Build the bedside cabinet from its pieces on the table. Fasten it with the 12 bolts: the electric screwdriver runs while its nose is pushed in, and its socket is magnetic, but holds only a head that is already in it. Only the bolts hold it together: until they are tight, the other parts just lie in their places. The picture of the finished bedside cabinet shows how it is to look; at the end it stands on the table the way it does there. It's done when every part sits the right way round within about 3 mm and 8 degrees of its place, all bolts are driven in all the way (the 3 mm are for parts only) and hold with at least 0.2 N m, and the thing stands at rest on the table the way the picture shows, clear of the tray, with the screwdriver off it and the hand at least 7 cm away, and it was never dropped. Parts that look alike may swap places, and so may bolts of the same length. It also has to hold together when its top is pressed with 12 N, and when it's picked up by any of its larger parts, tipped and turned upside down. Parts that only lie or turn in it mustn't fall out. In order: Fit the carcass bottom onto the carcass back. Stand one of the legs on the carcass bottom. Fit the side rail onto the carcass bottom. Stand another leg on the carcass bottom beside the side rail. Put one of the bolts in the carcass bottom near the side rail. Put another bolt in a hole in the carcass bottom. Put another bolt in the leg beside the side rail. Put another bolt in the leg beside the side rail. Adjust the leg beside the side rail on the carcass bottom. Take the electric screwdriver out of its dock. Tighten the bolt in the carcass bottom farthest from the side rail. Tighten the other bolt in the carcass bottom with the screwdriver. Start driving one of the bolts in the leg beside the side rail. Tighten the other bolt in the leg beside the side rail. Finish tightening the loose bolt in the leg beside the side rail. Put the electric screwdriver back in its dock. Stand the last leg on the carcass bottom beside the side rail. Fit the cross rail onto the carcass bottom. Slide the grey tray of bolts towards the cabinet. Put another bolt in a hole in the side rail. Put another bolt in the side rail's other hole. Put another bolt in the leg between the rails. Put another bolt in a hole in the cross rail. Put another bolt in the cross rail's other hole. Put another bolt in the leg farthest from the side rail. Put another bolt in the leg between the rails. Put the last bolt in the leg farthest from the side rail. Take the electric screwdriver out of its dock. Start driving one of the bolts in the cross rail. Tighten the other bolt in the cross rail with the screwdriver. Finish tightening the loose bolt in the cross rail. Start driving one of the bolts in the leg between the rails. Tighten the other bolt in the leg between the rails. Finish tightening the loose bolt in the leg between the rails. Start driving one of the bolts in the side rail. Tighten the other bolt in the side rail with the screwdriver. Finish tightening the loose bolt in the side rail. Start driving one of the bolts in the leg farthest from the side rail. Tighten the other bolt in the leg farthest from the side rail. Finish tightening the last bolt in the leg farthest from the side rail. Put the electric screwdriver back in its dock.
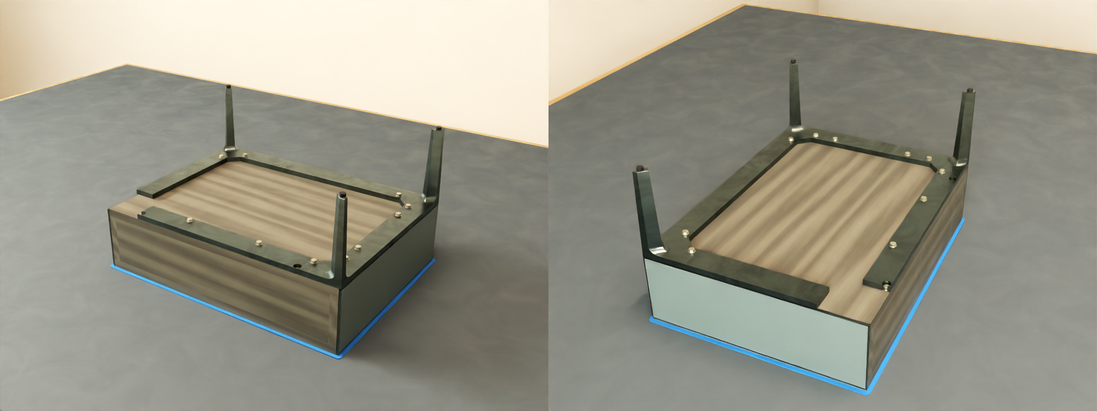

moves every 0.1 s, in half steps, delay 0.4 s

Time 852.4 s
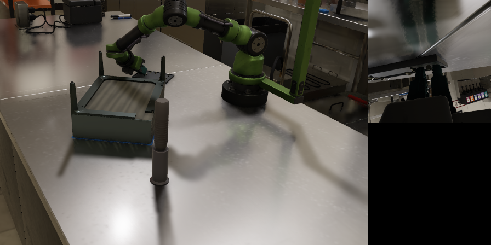C526 R467649660538557572412500547010e498571584

hold
hold
hold
hold
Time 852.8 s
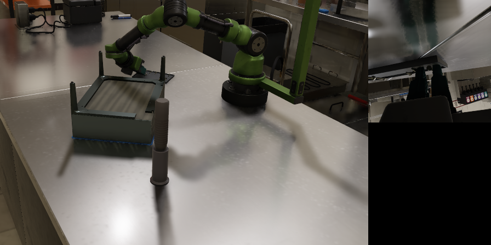C526 R466649659538557572412500547010e498571584

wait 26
R498498500
R498492498
R499484496498500502500
R497480493493500503500
R492480485489500504500
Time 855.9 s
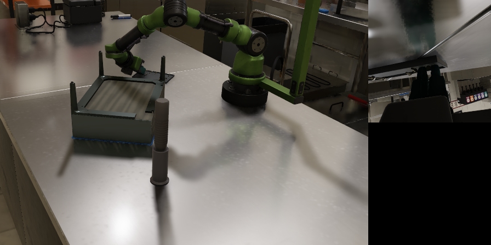C526 R466649659538557572412500547006e498571584

R490482476485500508500
R483488465478500513500
R480494458473500514500
R479496454471498516500
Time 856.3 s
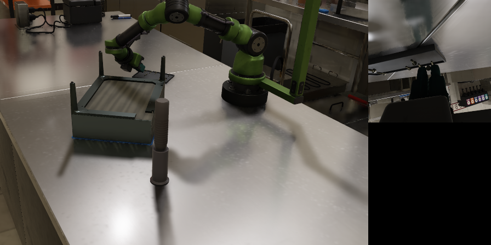C526 R466645658537560571412500547006e499568584

R480494450469498515500
R480490448467498515500
R480486448469498515500
R482484447469496515500
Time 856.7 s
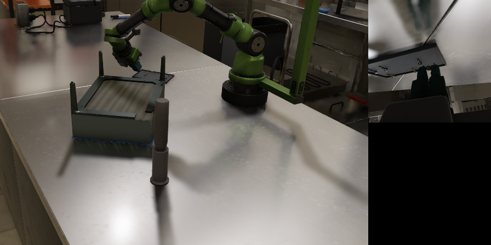C526 R462643650531574559411500547006e503560587

R483484445469496517500
R483482445469496517500
R487478445469496515500
R487476443469496515500
